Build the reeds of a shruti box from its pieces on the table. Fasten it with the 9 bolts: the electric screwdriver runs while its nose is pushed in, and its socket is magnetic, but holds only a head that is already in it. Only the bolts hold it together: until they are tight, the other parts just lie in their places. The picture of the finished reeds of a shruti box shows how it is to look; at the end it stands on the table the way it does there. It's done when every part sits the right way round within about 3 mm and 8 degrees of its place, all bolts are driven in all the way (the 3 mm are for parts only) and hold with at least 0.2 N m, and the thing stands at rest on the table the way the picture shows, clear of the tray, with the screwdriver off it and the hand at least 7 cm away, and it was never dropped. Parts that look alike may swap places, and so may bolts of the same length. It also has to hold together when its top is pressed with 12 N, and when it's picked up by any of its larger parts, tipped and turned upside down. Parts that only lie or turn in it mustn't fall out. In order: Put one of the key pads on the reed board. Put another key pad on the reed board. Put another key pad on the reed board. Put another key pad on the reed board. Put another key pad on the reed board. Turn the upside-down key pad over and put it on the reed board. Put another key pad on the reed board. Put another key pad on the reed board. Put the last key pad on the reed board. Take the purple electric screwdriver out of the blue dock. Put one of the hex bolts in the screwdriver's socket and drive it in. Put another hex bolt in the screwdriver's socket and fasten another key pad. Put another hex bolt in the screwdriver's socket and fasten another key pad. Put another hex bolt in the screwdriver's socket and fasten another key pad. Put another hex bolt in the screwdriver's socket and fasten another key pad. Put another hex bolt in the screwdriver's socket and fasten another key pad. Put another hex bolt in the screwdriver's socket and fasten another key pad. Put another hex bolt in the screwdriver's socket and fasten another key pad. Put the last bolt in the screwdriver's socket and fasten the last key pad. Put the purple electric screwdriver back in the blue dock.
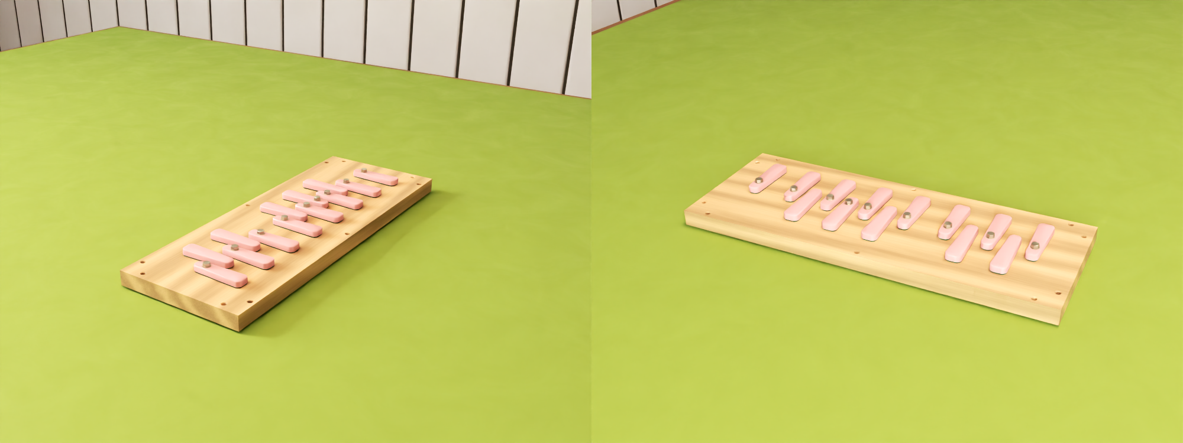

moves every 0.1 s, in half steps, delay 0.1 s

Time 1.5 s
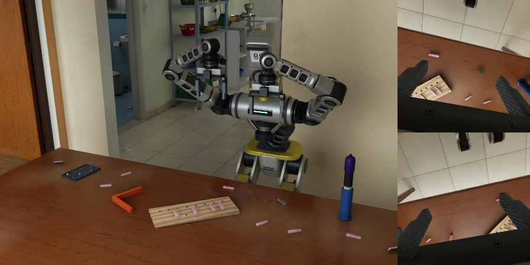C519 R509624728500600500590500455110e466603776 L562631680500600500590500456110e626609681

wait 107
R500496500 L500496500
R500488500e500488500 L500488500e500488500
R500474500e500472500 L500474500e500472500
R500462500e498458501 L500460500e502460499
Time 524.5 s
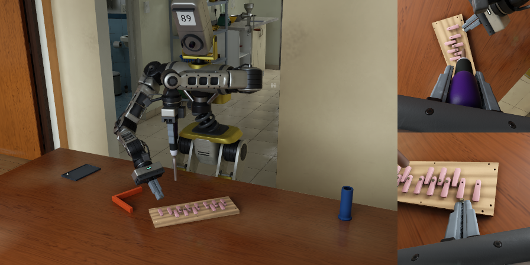C519 R461691630550567445423505437002e414657729 L473635631500600500520500598034e542587650

R528474544476460463500 L473486592
R525478547471462460500 L480490572
R519480547468466459500 L488494547
R515482548467470461500 L494498522
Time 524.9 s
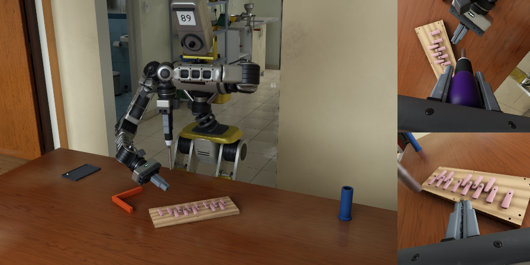C519 R466686640579539453446509416002e413662736 L468633648500600500520500598034e540583651

R512484546467474463500
R508488537473482470500
R502492524480488479500 L500498500
R501494512489494489500
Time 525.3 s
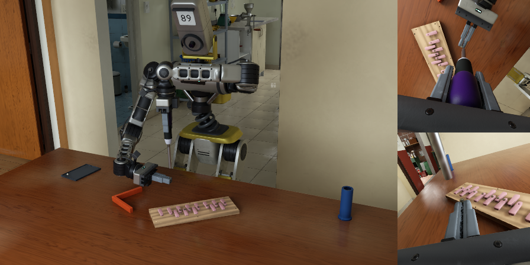C519 R468683648592509462462502408002e419667740 L468633649500600500520500598034e540583651

hold
hold
R500502500
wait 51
L500506500
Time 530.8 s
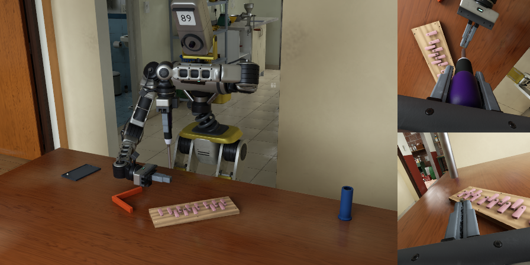C519 R468683649593505463463500407002e420668740 L468633649500600500520500598034e540583651

L500516500
L498526501
L498532501
L498530501
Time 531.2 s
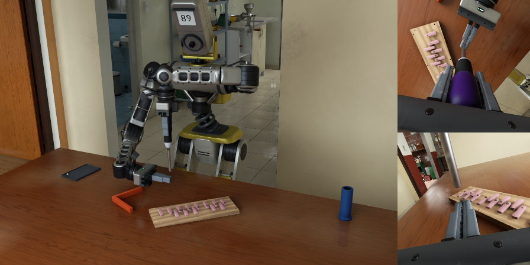C519 R468683649593505463463500407002e420668740 L467637649500600500520500598034e539585651

L500524500
R500498500 L500518500
L500514500
L500514500
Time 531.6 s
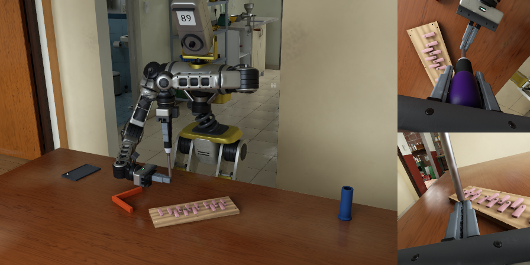C519 R468683649593506463463500407002e420668740 L467642649500600500520500598034e539587650

L500514500
L500514500
hold
hold
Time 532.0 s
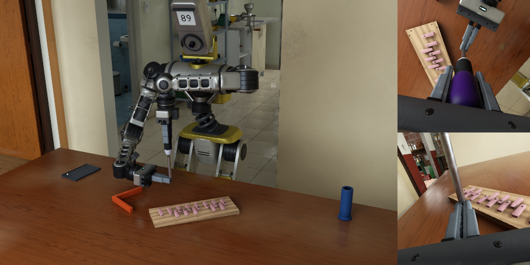C519 R468683649593506463463500407002e420668740 L467643649501600500519500598034e539588650

hold
L501506502
L501502502
L501500502
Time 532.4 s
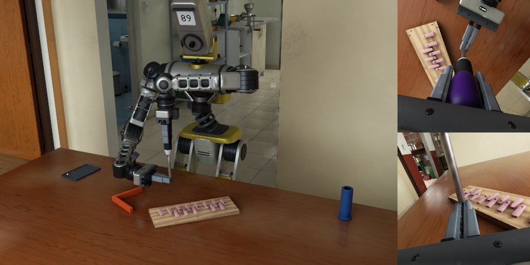C519 R468683649593506463463500407002e420668740 L467643649500600500519500598034e539588650

L502498499
L502498499
hold
hold
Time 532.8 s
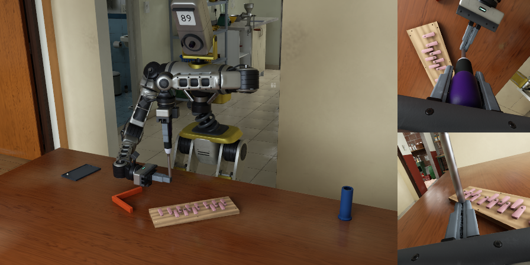C519 R468683649593505463463500407002e420668740 L467642649500600500520500598034e539587650

hold
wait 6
R500500500500500500508
hold
L500502500
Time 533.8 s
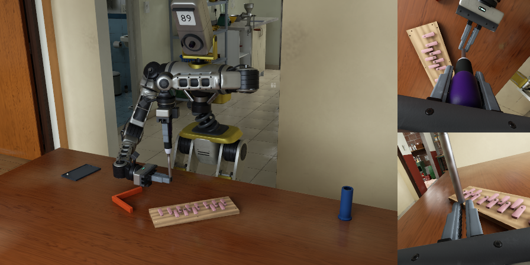C519 R468683649593506463463500407009e420668740 L467642649500600500520500598034e540588650

hold
hold
L500498500
R497498503 L500494500
R491498505 L500490500
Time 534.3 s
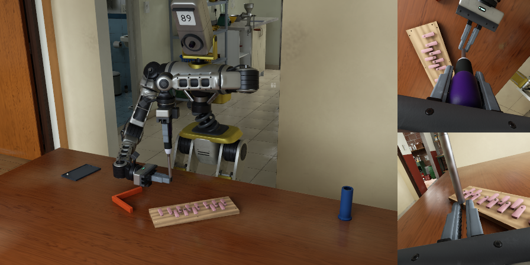C519 R468683649593506463463500407009e420668740 L467642649500600500520500598034e539588650

R478500510 L500490500
R461502517502500501500
R446502523508500506500e472498520 L499496496
R431502529516500514500 L500502484
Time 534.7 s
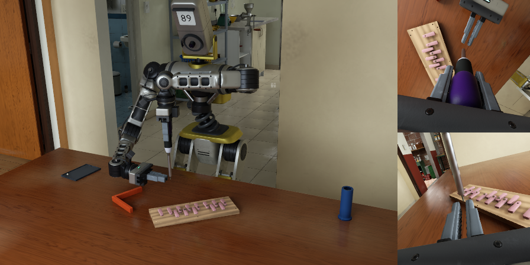C519 R462683652593507463463501407009e418668742 L467641649500600500520500598034e539587650

R421504536525502522503 L501508467
R411508540530504527500 L503518443
R408512543532506529500 L503526425
R407512546532506529500 L504530414
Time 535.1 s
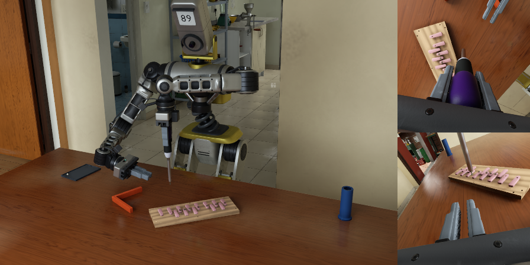C519 R445684659589529465460512409012e406664749 L468644640500600500520499598034e539589650

R407512546532508529500 L506530414
R405514548531510531500 L507526417
R405514548531510531500 L508522428
R406514550529510530500 L504514447
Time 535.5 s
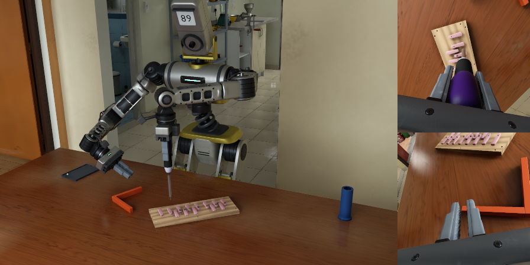C519 R422687671575558470449524418012e390653759 L469651621500600501519499598034e535595649

R406512550526512528500 L502508468
R406512552526514528500 L500502485
R405514554526514528500
R405514554524514529500
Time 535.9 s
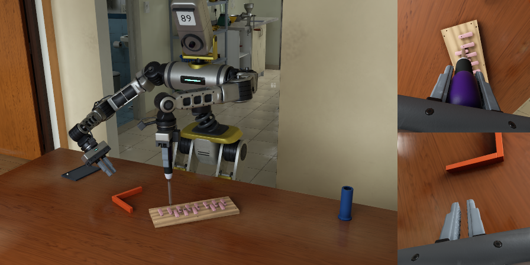C519 R404689681561576476437527427012e385646764 L469653616500600500520500598034e533596649

R403514555522514529500
R405514554520514530500
R405514554520516530500
R407514556520516530500
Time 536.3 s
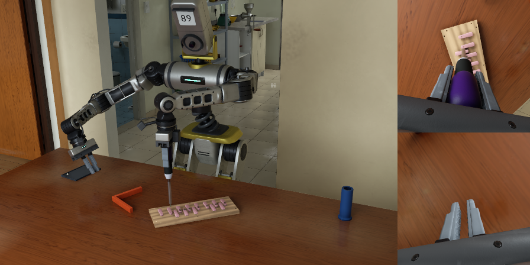C519 R384692692541590484424523439012e380639770 L469653616500600500520500598034e533596649

R409514555518516530500
R411514555516516529500
R412514557514516529500
R414514556514516529500
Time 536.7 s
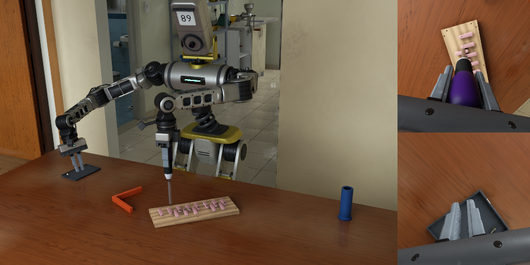C519 R365695704519598492414513451012e378633776 L469653616500600500520500598034e533596649

R422512550513516525500
R443510536510512520500
R464506522506506513500
R484502510
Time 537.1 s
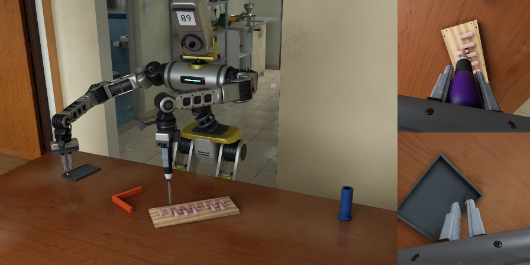C519 R350698714502600499408501460012e377630779 L469653616500600500520500598034e533596649

R495500503
hold
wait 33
R500500500500502500488
R500504494
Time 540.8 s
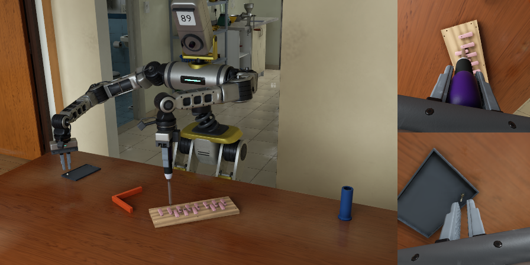C519 R349698714501600500408500461012e377630780 L469653616500600500520500598034e533596649

R503508487
R502512485
R502514485
R502514491
